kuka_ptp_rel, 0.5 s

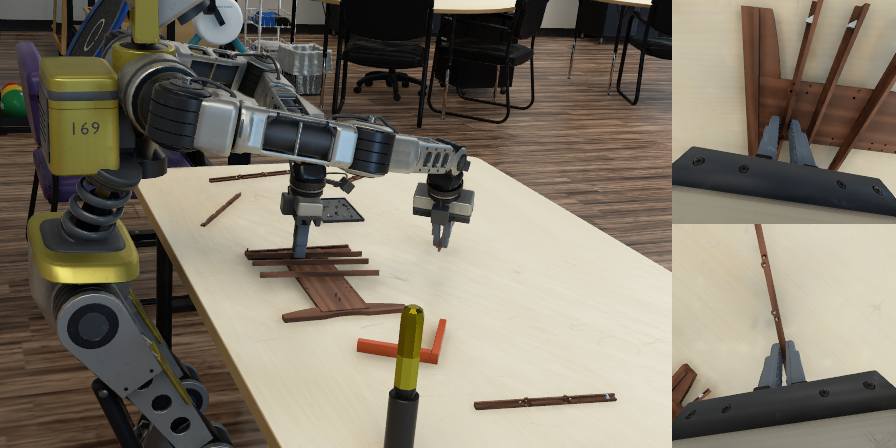R joints 80 10 -98 46 -83 55 -19, 625 -40 815, 22 30 -93, 80 -60 -1, 7. L joints 81 19 -105 104 -101 78 78, 352 35 787, -4 6 -100, -17 -98 -5, 15. Torso joints 376. Base. Camera -263 -1587 1481, 37 86 -34, 93 -37 7

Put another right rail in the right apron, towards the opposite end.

R: PTP_REL {A1 0.43, A2 0.37, A3 0.02, A4 0.75, A5 -0.03, A6 0.28, A7 0.43}
R: GRIP(0.4)
L: PTP_REL {A1 3.57, A2 0.96, A3 3.11, A4 2.85, A5 3.97, A6 3.45, A7 0.58}
